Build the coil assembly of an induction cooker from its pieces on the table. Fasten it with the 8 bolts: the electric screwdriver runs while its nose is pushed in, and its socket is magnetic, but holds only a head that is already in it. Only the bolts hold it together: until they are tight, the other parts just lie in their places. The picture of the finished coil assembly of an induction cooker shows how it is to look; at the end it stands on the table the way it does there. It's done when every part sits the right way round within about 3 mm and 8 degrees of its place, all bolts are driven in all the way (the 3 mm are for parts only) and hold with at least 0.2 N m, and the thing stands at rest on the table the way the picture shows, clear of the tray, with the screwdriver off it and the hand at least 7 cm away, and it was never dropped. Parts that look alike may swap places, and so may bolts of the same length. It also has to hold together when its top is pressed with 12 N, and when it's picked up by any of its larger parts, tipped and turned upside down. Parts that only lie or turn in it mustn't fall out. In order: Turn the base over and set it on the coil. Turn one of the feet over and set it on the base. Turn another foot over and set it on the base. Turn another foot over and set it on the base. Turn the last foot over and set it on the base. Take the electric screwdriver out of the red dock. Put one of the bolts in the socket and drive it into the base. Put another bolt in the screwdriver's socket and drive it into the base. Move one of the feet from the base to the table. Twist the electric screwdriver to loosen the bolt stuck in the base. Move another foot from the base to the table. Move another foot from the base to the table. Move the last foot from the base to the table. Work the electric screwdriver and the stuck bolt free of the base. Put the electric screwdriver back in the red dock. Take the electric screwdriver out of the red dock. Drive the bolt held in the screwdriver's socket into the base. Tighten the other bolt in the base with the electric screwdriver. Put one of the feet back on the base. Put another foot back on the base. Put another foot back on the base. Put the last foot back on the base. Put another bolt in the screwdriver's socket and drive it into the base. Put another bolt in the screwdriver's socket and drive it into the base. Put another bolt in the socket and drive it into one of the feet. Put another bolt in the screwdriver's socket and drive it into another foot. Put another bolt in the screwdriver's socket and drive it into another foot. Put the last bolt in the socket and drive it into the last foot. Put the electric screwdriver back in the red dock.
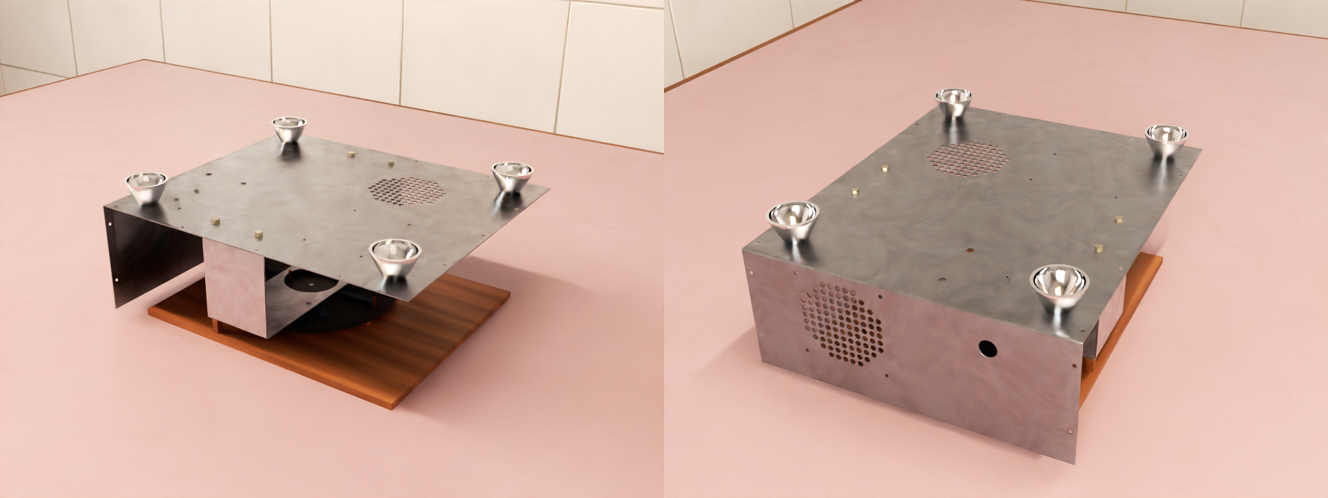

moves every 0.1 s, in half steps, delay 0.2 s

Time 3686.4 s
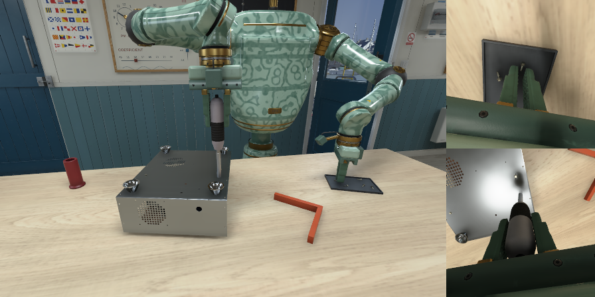C521 R498532369501600499600499492032e444472418 L599591407500600500529500596009e652511450

R500510500
L500500500500498500497
hold
L500500500500500500497
hold
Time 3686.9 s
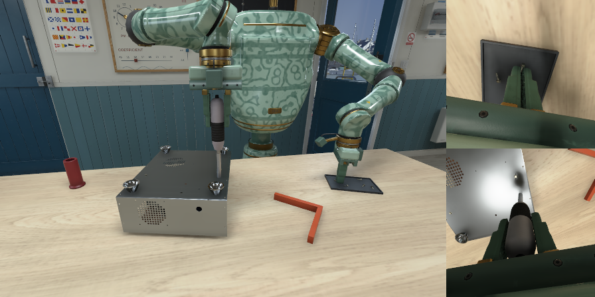C521 R498532369500600499600500493032e445472418 L599591407500600500528500596002e652512450

hold
L499500498500500500506
R498510501
hold
hold
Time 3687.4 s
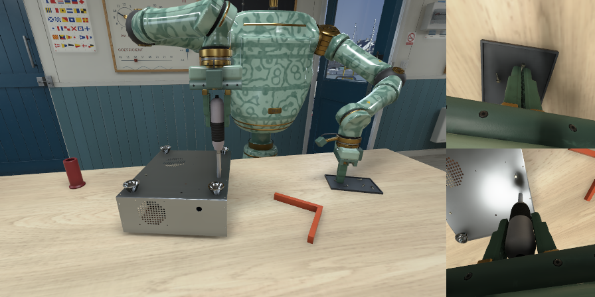C521 R498532369501600499600499492032e445472418 L599591407500600500528500596002e652512450

L500500500
hold
hold
hold
hold
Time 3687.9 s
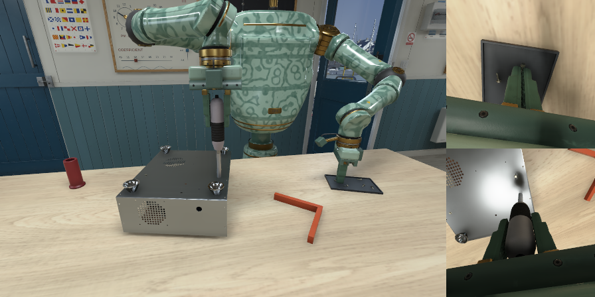C521 R498532369501600499600499492032e445472418 L599591407500600500528500596002e652512450

Le497514514
hold
hold
hold
hold
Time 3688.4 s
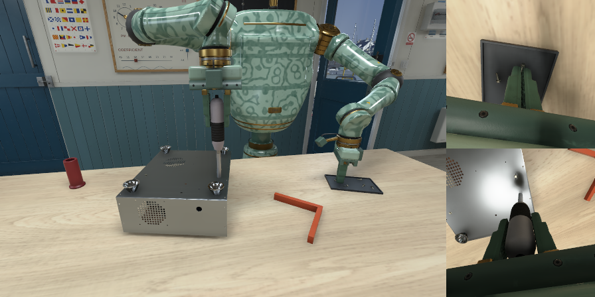C521 R498532369501600499600499492032e445472418 L599591407500600500528500596002e652513451

hold
hold
hold
hold
hold
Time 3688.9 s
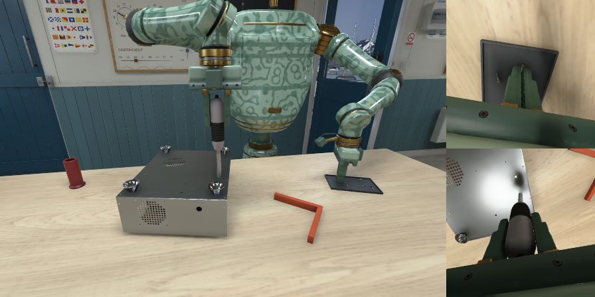C521 R498532369501600499600499492032e445472418 L599591407500600500528500596002e652513451

hold
hold
hold
hold
hold
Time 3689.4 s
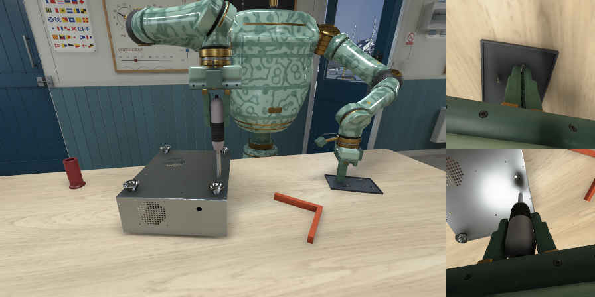C521 R498532369501600499600499492032e445472418 L599591407500600500528500596002e652513451

hold
L500498500500500500490
R498498501 L500490500
R498484501 L502478499
R497468499 L502464499
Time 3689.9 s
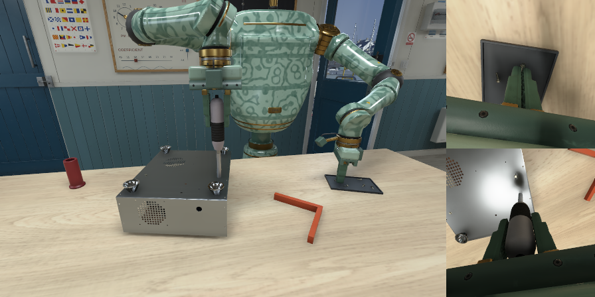C521 R498531369501600499600499492032e445472418 L599590407500600500528500596002e652513451

R499452498 L499454503
R503454501 L499460503
R504468502 L501476502
R501484502 L502488499
L500496500
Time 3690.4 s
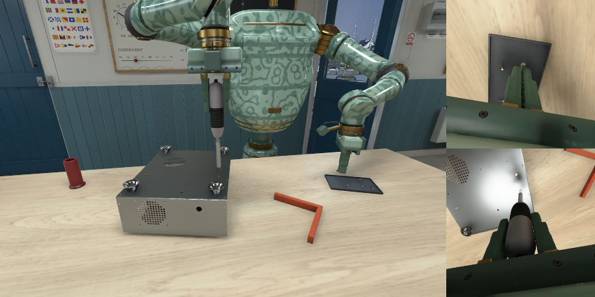C521 R498522368501600500600499492032e445467418 L600581407500600499528500596002e655508450

hold
hold
hold
hold
hold
hold
hold
hold
hold
hold
hold
R501496502
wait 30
R505498504501500497500 L497498499499500503500
R513500506500502496500 L493496497500498507500
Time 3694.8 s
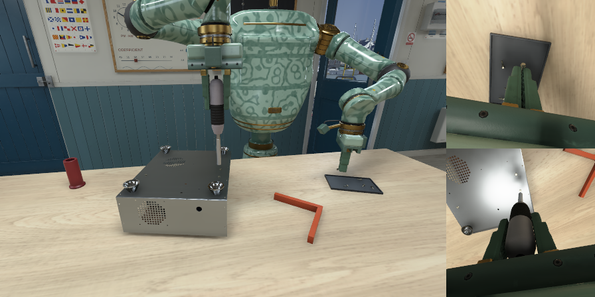C521 R498522368501600500600499492032e445467418 L600581407500600500528500596002e655508450

R527504514499504491500 L489494493502494515500
R548506525500506484500 L479490489502492522500
R564512536500508477500 L473488486501490529500
R577518543501510471500 L472486484503488533500
R588520545502510468500 L475486485503488533500
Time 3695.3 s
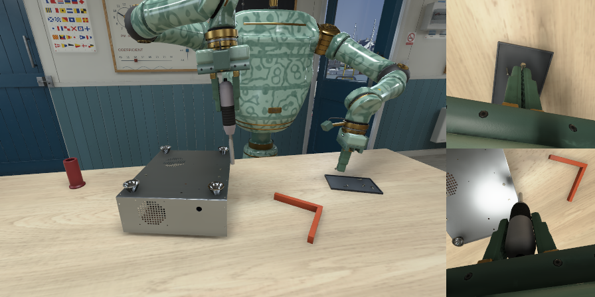C521 R508524373513599499598487487032e444472419 L595579404484599500522503597002e656509452

R594518548502512468500 L477484481503486533500
R595518550504512467500 L477484481504486535500
R595520550505510465500 L475484482506488534500
R595520550506510466500 L474484483505490532500
R594520551504510467500 L476484484504492530500
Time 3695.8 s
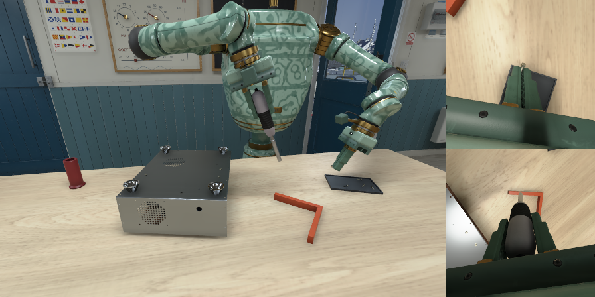C521 R533530386542591499588459476032e445485419 L588575399453588501509503600002e657512455

R585520545504508472500 L483488487505492525500
R569518533504506476500 L489492493505494516500
R549516520504504484500 L492496498502498508500
R529518510502502492500
R515514502
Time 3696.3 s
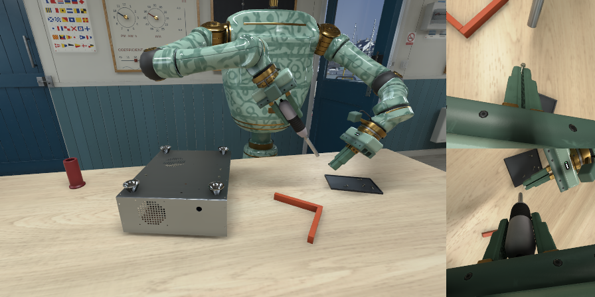C521 R555536397562578499574441467032e451498419 L584572396437578501503501600002e655515456

hold
hold
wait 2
R499498503499500498500
hold
hold
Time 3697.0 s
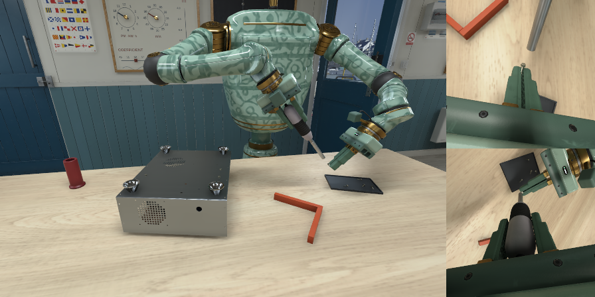C521 R556538397563578499574441467032e453499419 L584572396437578501503501600002e655515456

hold
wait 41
R503498498
R506502494
R509506495
R511510498
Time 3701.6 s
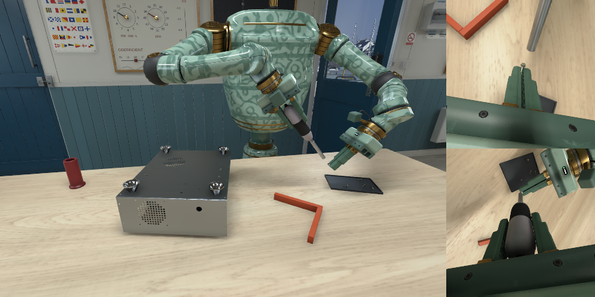C521 R556538396563578499573440468032e453500419 L584572396437578501503501600002e655515456

R509510499
R507508500
R505506501 L500498500
R505504501
R504502502
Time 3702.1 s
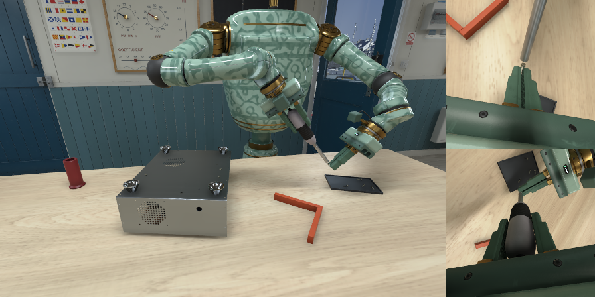C521 R559541396563578499573440468032e456502418 L584572396437578501503501600002e655515456

R501502502
R501500502
R503500501
R503500501
R501500502
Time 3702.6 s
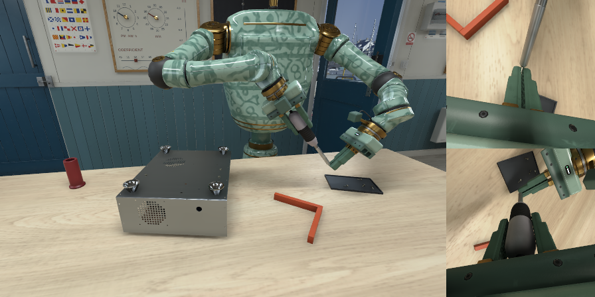C521 R560542396563578499573440467032e456502418 L584572395437578501503501600002e655515456

R501500502
hold
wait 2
Re505526509
hold
hold
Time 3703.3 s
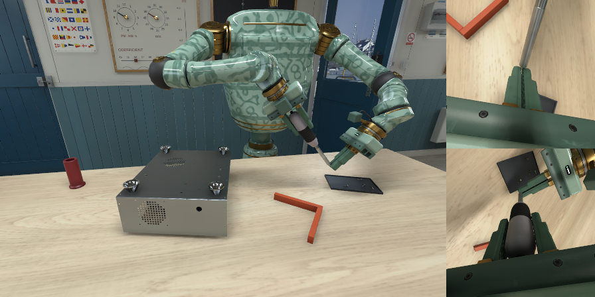C521 R560542396562578499574441468032e457504419 L584572396437578501503501600002e655515456

hold
hold
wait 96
L498498501498500501514
L498498501498500501508
L501500502500500500500
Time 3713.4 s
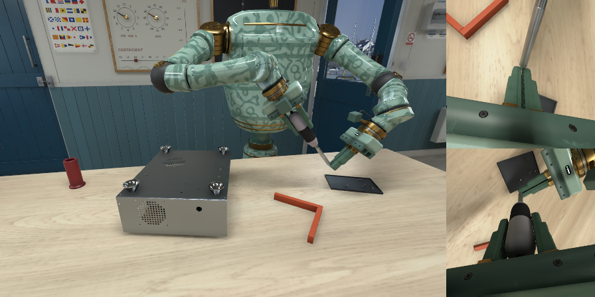C521 R560542396563578499574441468032e457506419 L584572395437578501503501600010e655516456

hold
R497492502 L505498501
R489482502 L513494502497502499500
R477472500501500502500 L517494501493508497500
R460464499500500504500 L517496501487516494500
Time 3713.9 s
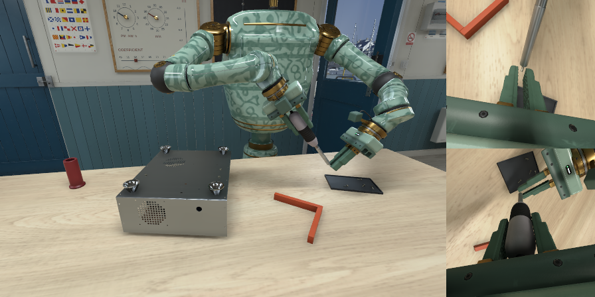C521 R559541396563578499573440467032e456505419 L585572396437578501503502600009e656515456

R440460496499500510500 L514500501481522492500
R419462493499500514500 L513502502480528491500
R403466490501500518500 L514504503480530491500
R395474488501500521500 L514506501480530491500
R393482489501500521500 L514506501480528491500
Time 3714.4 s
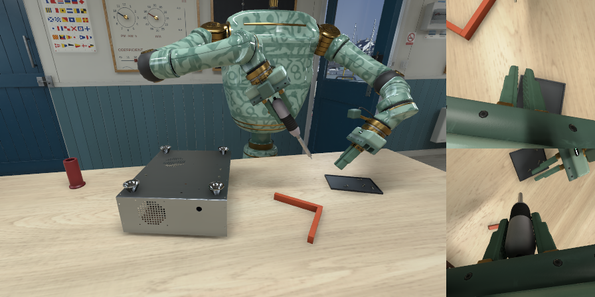C521 R538531394552585499581451467032e445494422 L590572396444583501529518594009e657514457

R394486491500500519500 L513504502480528491500
R393488489500500519500 L511504503480530491500
R390488484501500521500 L511504503482532490500
R389488482502500520500 L513504502482532490500
R392488488501500518500 L513504502483530491500
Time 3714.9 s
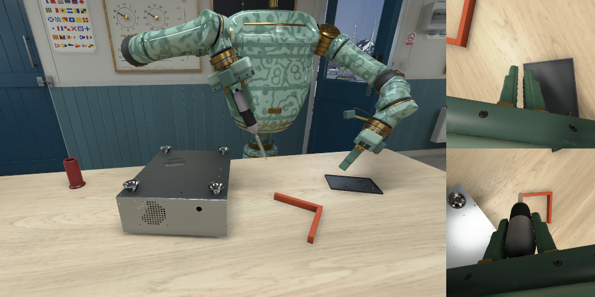C521 R508528389535594499588466468032e431484432 L593574396452588501556530577009e657514456

R392486490500500519500 L513506502485530490500
R392486488499500522500 L513506502485532490500
R393488485501500521500 L513506502485532490500
R392488488501500521500 L514506501485532490500
R392486490500502519500 L514504501488532491500
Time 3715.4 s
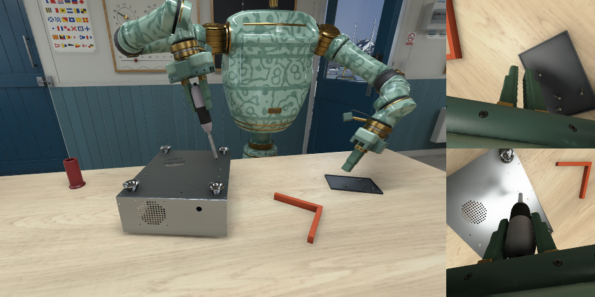C521 R482525386520598499593481468032e424477441 L597576396460591501577534554009e657513456

R393484489500502519500 L513504502488532491500
R398484486500500519500 L513504502487534489500
R414490489500500516500 L514506503488534491500
R439500495500500512500 L513506502489532490500
R468514498500500507500 L513506502489532490500
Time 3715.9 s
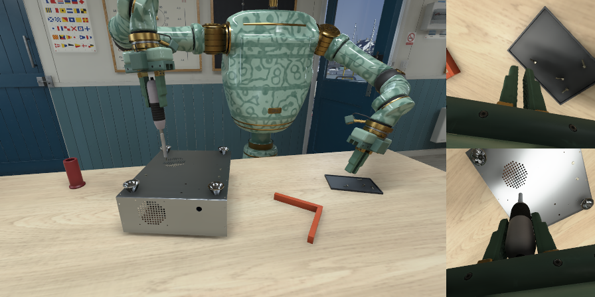C521 R453522382502600499594497467032e420474448 L601577396469595501593530519009e657513456

R488518500 L513504502489534490500
R498510501 L514504501492534491500
L514504501492534491500
L513506502492534491500
L513506502492534491500
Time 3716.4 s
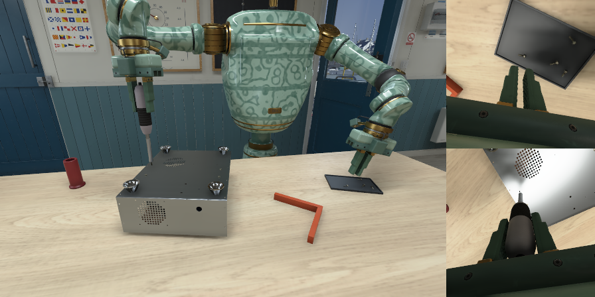C521 R451525382500600499595499467032e420474448 L604579397477597501597522489009e656513455

L513506502494534490500
L513504502494534490500
L513504502494534490500
L514504503494536490500
L514506503497536490500
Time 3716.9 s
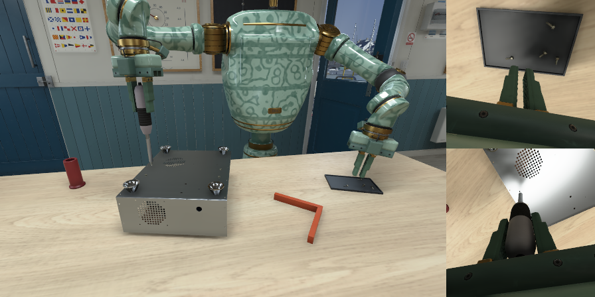C521 R451525382500600499594499467032e420474448 L608581397488599501588511453009e656512454

L514506503497534490500
L515508502497534490500
L515512502498534489500
L511518503499532491500
L508522502499524494500
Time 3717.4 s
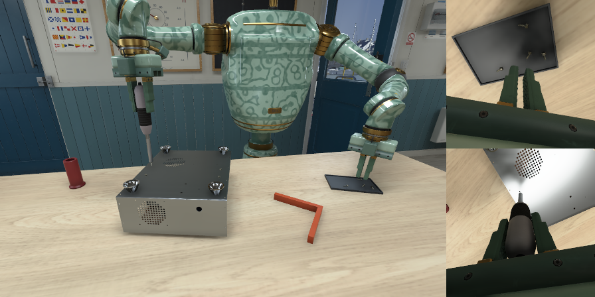C521 R451525382500600499595499467032e420474448 L611583397497600501570503429009e655513454

L504524502
L499520503499502498500
hold
L501500502500500500500
hold
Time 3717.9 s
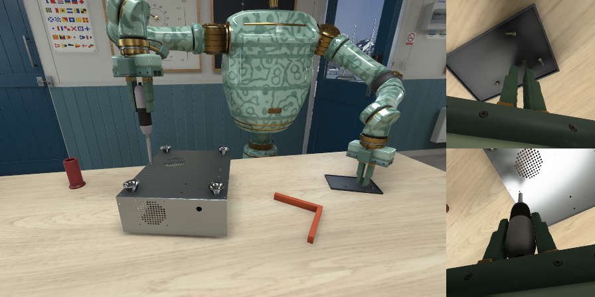C521 R451525382500600499595499467032e420474448 L612588398500600500562500421009e654515454

hold
hold
hold
hold
hold
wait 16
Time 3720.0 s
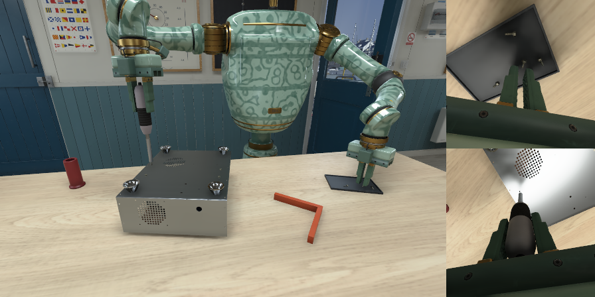C521 R451525382500600499595499467032e420474448 L612588398500600501562500421009e654515454

hold
R499500503
R499502505
R499504505
R500506504
R501506502
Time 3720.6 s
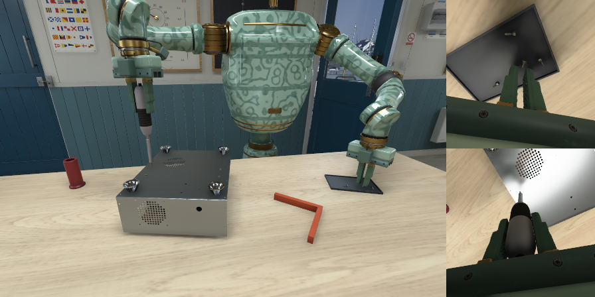C521 R450526382500600499595499467032e419474449 L612588398500600500562500421009e654515454

R500504500
R500502500
hold
R501498502
hold
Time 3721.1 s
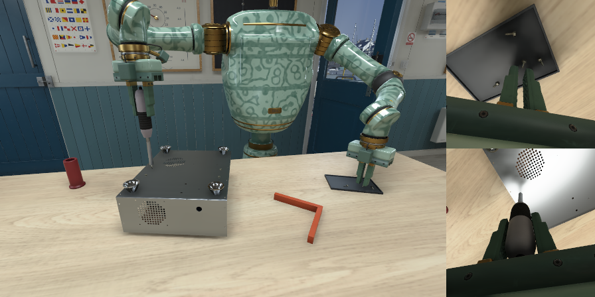C521 R450528382500600499594499467032e419474449 L612588398500600500562500421009e654515454

hold
R499498503
hold
R501500502
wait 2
R500498500
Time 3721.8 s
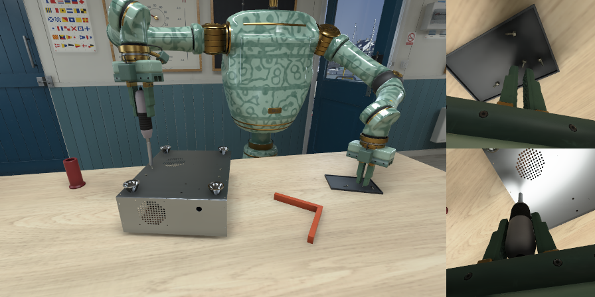C521 R450528383500600499594499467032e419474449 L612588398500600501562500421009e654515454

R500500500
hold
R501500502
R501500502
R499500503
R499502503
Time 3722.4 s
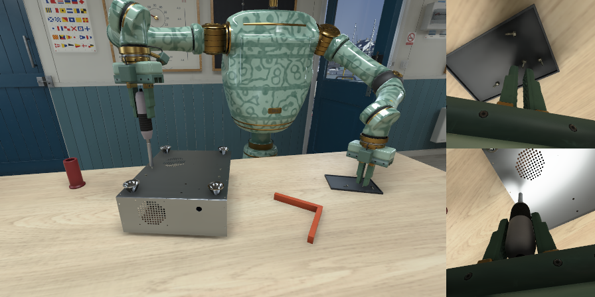C521 R450529382500600499595499467032e419475449 L612588398500600500562500421009e654515454

hold
R501500502501500502500
hold
hold
hold
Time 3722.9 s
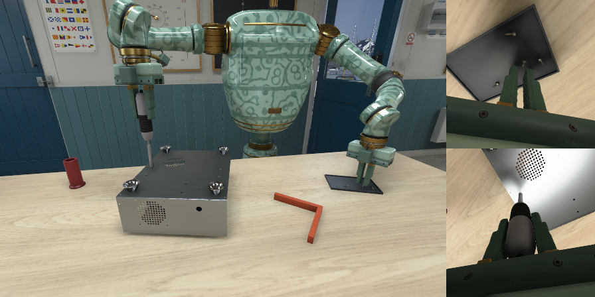C521 R450530382500600499595500467032e420475449 L613588398500600500562500421009e654515454

Re502518499
hold
hold
hold
R498502501
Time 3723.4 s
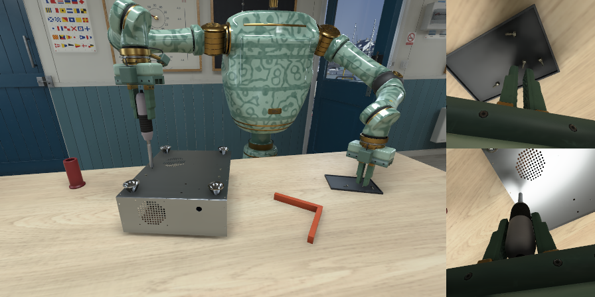C521 R450530382500600499595500467032e420477449 L612588398500600500562500421009e654515454

R498504501
R501506502
R501508502
hold
R498506501
